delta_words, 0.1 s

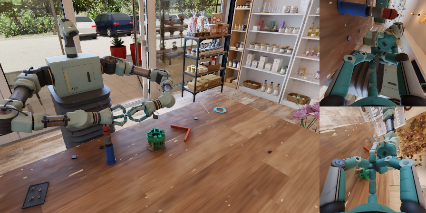R -192 516 903, 79 24 57, 59 -55 -59, 18, tips 0 -17 132, 15 8 133, -15 8 133. L -167 522 899, -88 21 -42, 11 -77 -62, 15, tips 0 20 146, 6 -4 141, -17 -10 147. Base. Camera 1460, 0 46 89, 100 1 0

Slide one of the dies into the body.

R open 1t500501500i501500500m500500500 L close 14t500492496i500501500m508512495
